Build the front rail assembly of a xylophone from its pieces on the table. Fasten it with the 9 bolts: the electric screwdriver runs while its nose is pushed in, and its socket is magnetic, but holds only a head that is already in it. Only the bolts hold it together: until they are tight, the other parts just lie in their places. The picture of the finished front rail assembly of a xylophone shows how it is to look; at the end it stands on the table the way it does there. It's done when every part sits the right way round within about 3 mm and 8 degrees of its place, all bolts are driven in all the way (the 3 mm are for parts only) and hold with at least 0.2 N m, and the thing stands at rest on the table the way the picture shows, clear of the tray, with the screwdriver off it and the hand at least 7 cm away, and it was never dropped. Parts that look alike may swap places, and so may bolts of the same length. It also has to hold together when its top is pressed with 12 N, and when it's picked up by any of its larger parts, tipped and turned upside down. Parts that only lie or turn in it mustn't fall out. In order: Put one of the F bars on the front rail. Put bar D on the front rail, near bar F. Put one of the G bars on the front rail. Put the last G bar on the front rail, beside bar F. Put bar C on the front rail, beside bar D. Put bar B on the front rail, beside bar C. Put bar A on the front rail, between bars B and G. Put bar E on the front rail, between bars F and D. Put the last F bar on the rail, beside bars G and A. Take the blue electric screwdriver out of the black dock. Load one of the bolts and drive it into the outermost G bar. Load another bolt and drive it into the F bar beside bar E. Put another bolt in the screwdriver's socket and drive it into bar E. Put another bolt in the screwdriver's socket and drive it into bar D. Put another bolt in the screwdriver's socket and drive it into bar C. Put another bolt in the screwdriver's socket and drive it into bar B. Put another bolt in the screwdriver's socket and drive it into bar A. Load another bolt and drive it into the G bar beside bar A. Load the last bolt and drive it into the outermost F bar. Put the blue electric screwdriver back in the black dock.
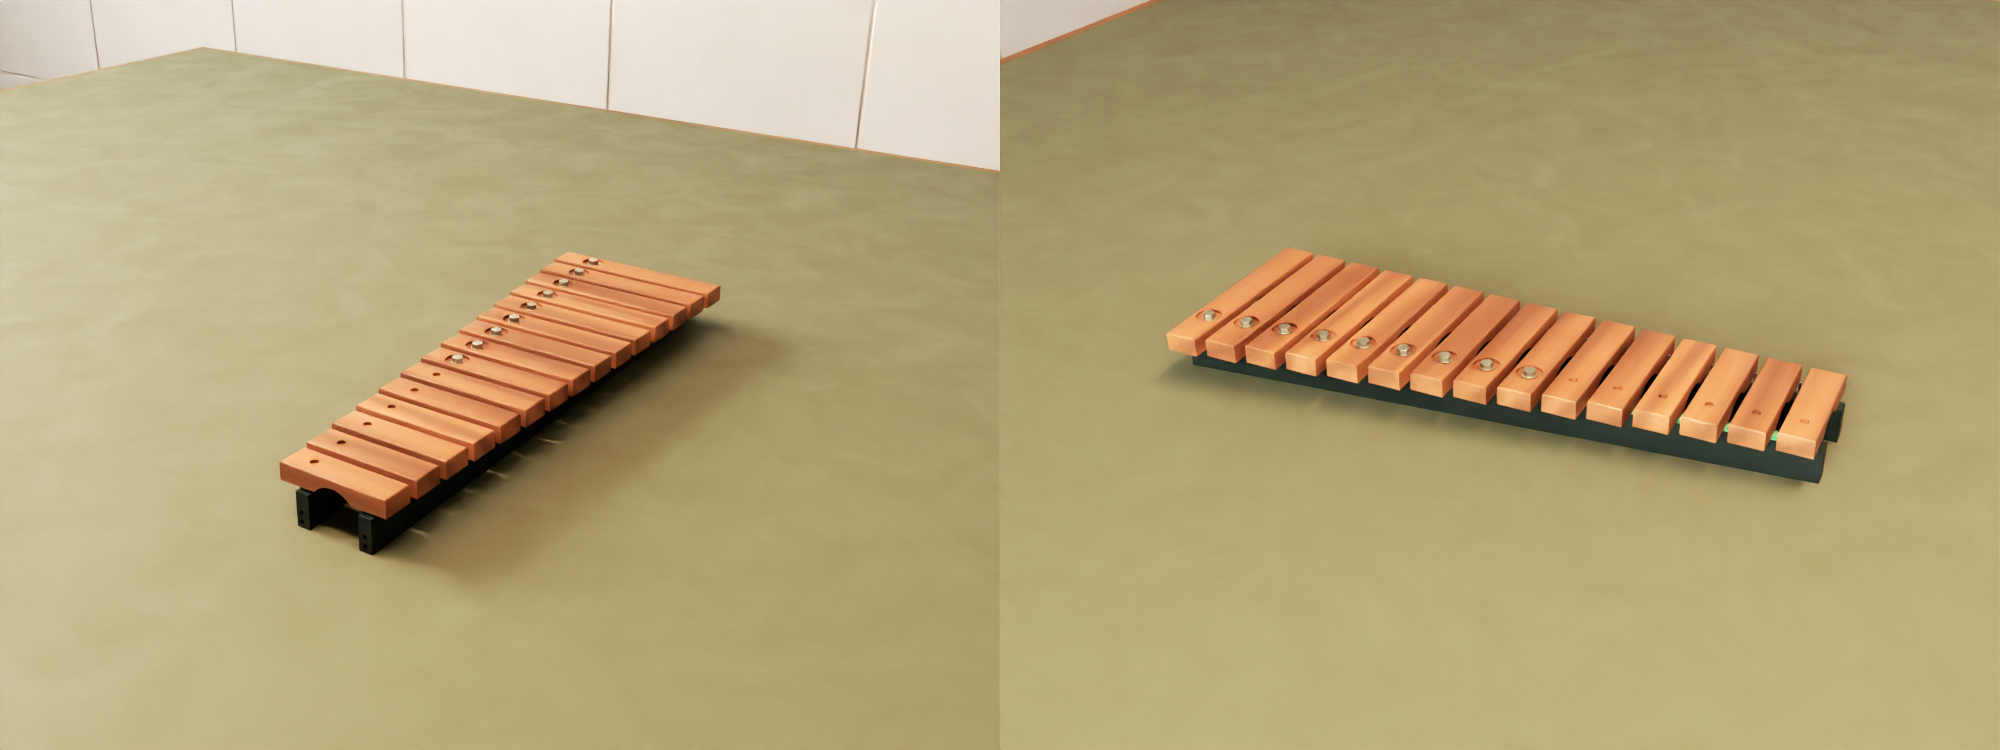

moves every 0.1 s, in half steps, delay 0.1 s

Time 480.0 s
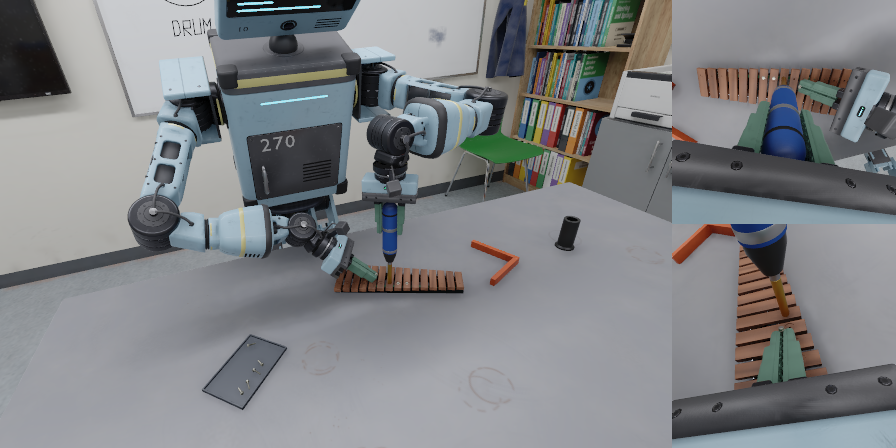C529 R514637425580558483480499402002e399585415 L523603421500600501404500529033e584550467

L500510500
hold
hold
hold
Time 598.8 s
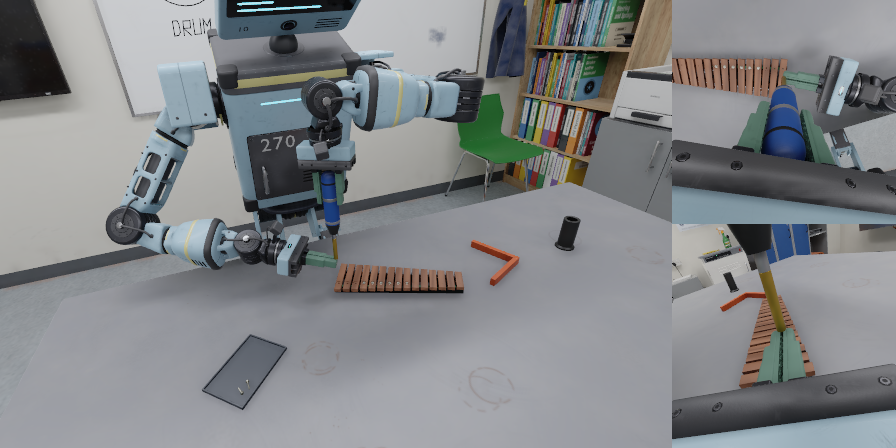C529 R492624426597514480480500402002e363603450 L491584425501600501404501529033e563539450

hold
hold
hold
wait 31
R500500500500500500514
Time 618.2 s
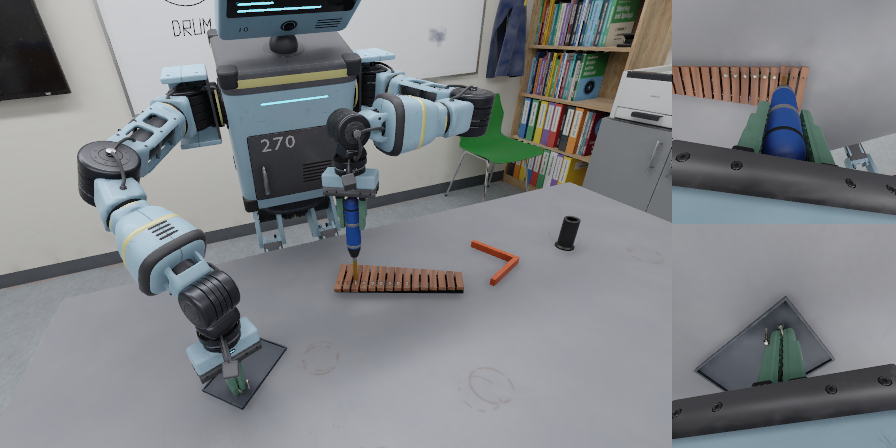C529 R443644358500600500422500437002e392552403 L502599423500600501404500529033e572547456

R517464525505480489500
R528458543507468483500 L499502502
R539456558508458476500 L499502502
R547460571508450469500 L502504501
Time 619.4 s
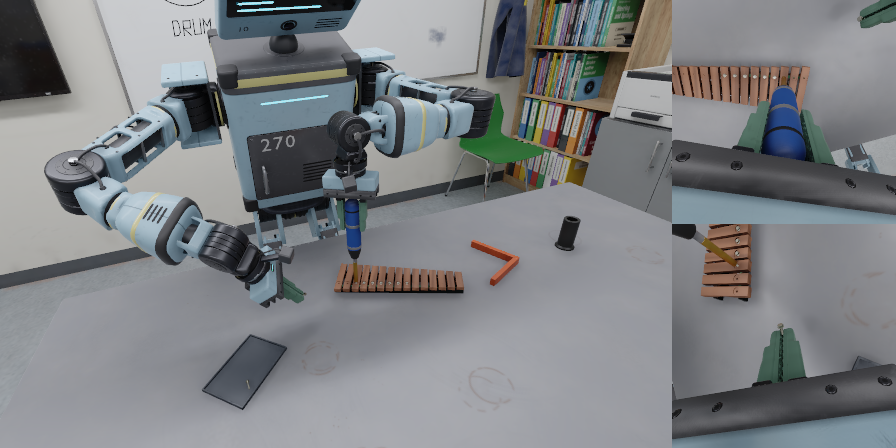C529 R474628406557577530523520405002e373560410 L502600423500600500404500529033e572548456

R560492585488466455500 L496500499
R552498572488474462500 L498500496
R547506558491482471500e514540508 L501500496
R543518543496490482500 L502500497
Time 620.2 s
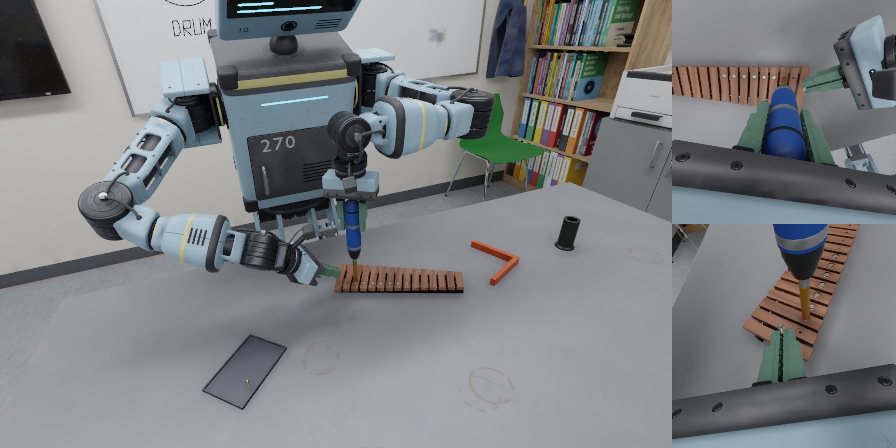C529 R493634427572559538547500412002e381576413 L502600423500600500404500529033e572549456

R508518503 L499500502
R503514500
R502510501 L498500499
R500506500
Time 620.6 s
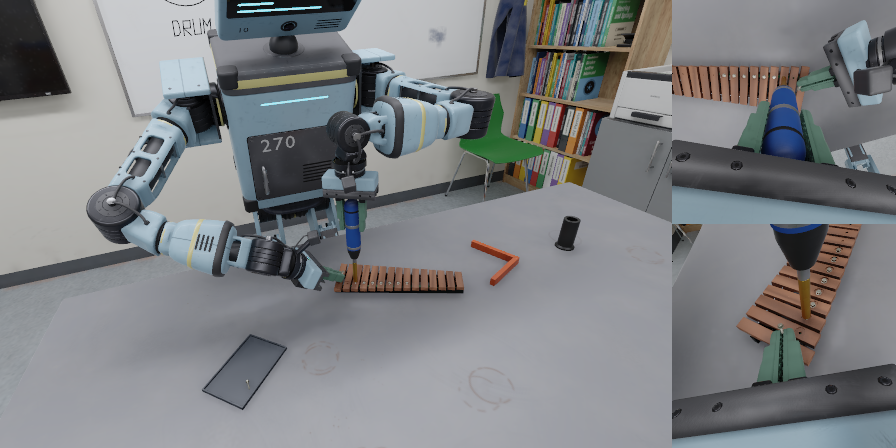C529 R494637427572558538547500412002e382578414 L502600423500600500404500529033e572549456

hold
R499508502
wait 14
L500502500
L500506500
L500510500
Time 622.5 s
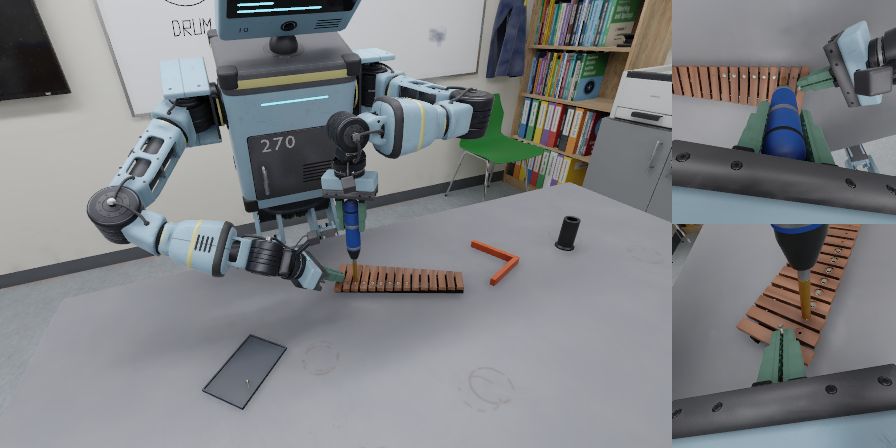C529 R494637427572558538547499412002e382578414 L502600423500600500404500529033e572549456

L501514498e502500501
L501514498
hold
hold
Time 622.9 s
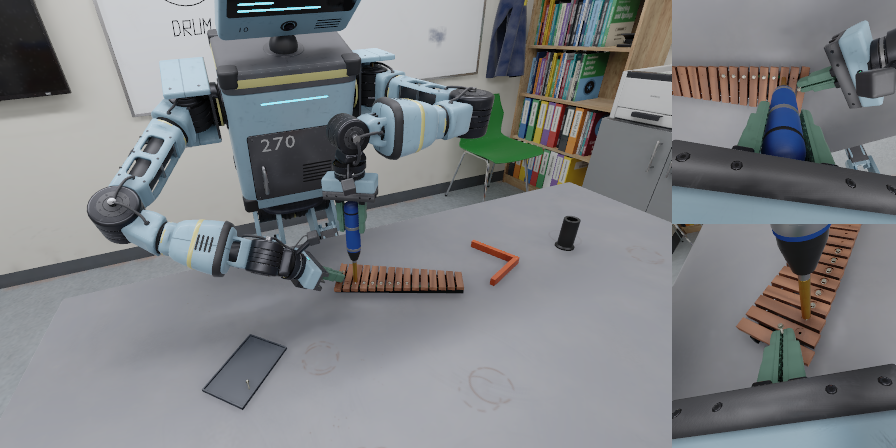C529 R494637427572558538547499412002e382578414 L502601423500600501404500529033e572548456

hold
L500512500
hold
hold
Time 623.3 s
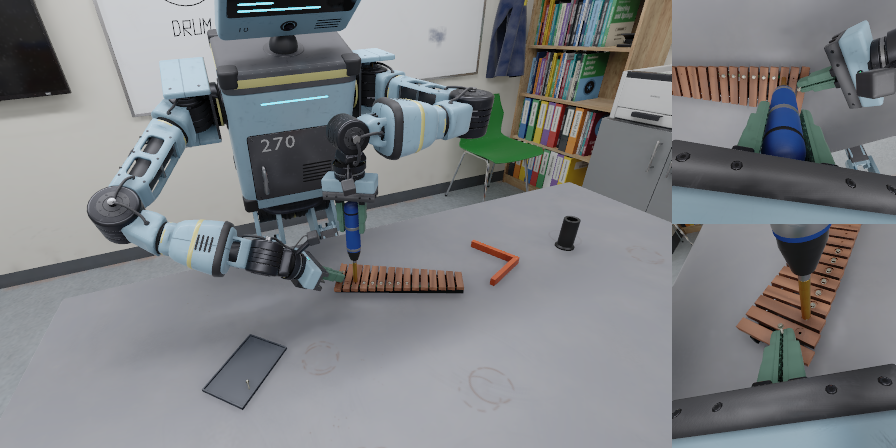C529 R494637427572558538547499412002e382578414 L502601423501600501404500529033e572548456

hold
hold
hold
hold
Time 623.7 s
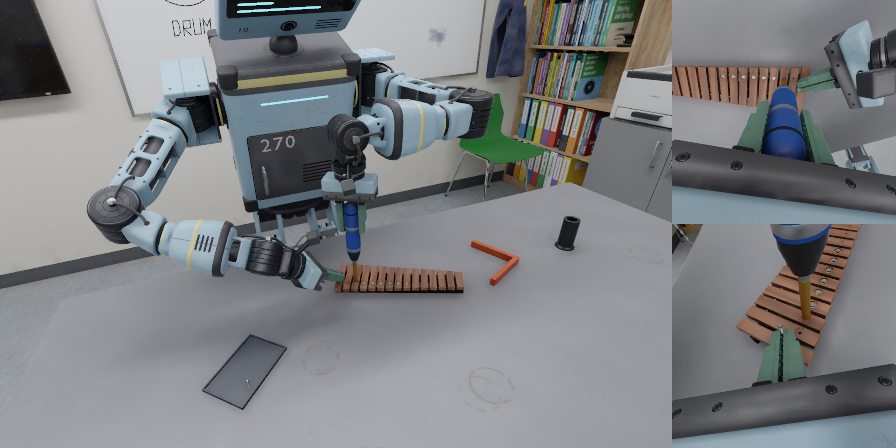C529 R494637427572558538547499412002e382578414 L502602423501600500404500529033e572548456

hold
L500512500
hold
hold
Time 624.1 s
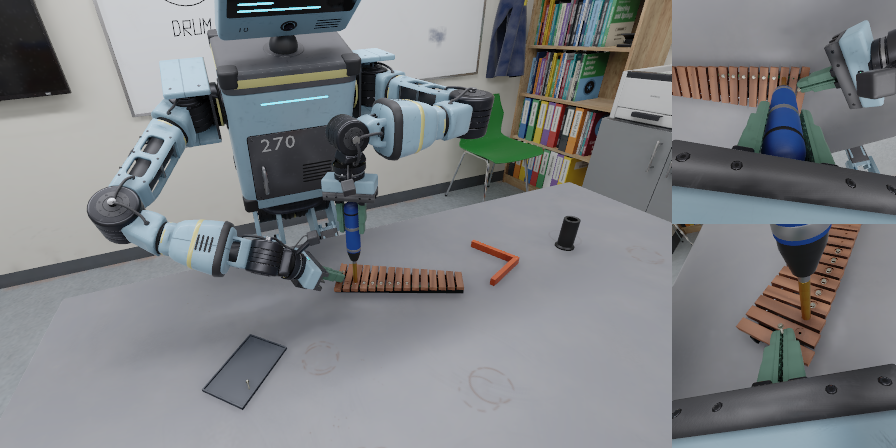C529 R494637427572558538547499412002e382578414 L502602423501600500404500529033e572548456

hold
hold
L501512498
hold
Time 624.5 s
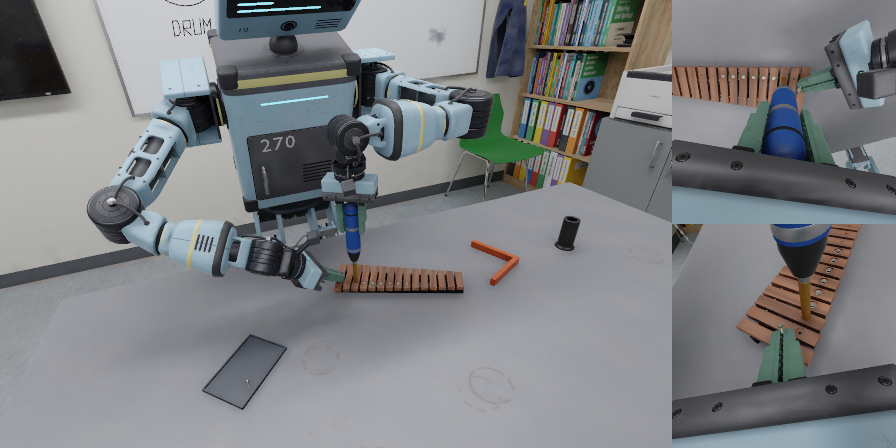C529 R494637427572558538547499412002e382578414 L502602423501600500404500529033e572549456

hold
hold
hold
hold
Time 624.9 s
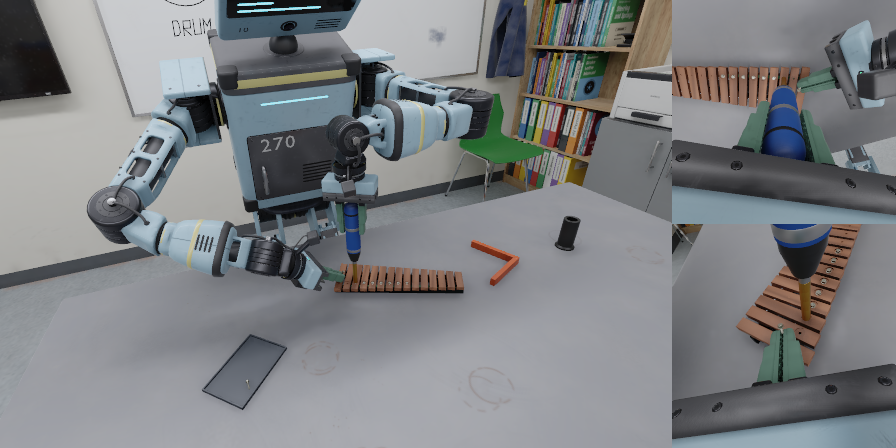C529 R494637427572558538547499412002e382578414 L502602423500600501404500529033e572549456

hold
L500510500
hold
L500510500
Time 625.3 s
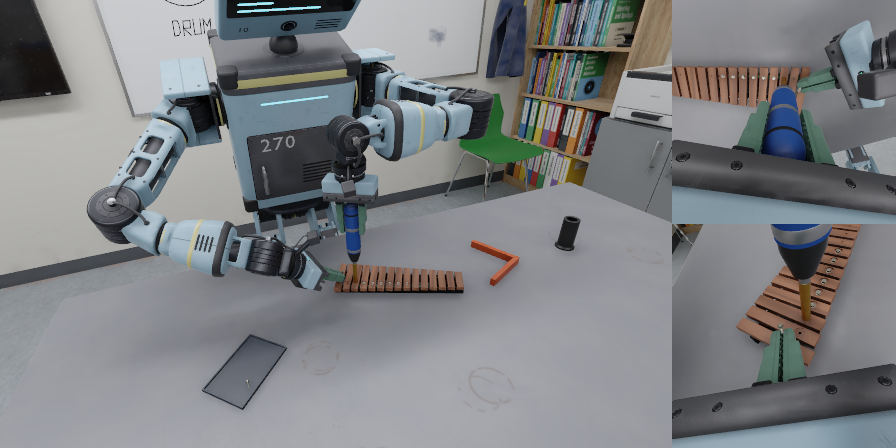C529 R494637427572558538547499412002e382578414 L502602423500600501404500529033e572549456

L500512500
hold
hold
hold
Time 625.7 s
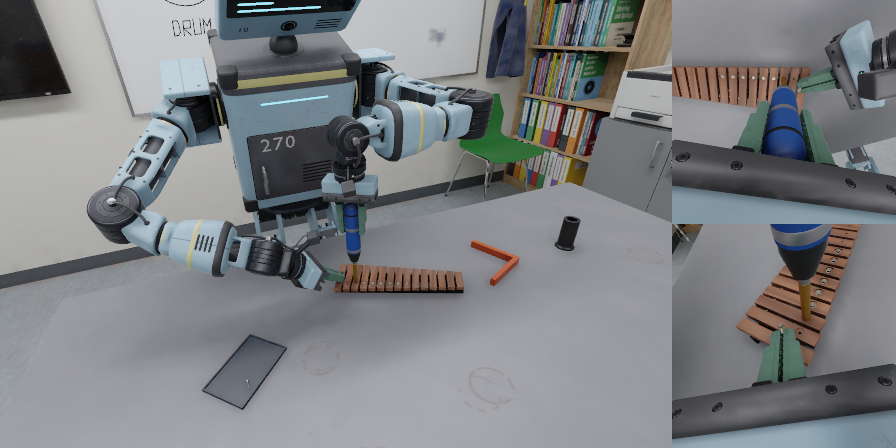C529 R494637427572558538547499412002e382578414 L502602423501600500404500529033e572549456

L501512498
hold
hold
hold
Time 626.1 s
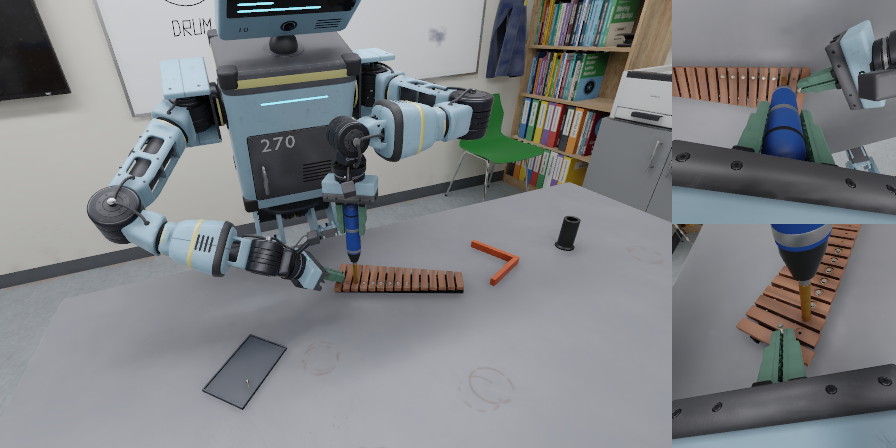C529 R494637427572558538547499412002e382578414 L502603423500600501404500529033e572549456

hold
L500512500
hold
hold
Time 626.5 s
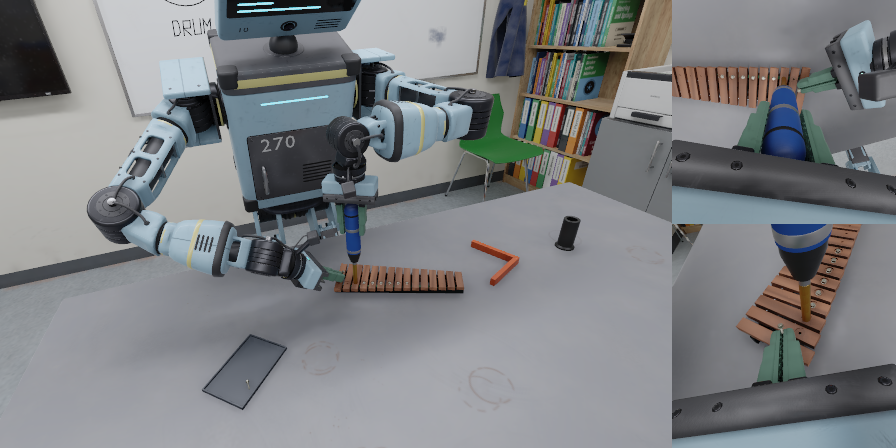C529 R494637427572558538547499412002e382578414 L502603423500600501404500529033e572549456

hold
hold
hold
hold
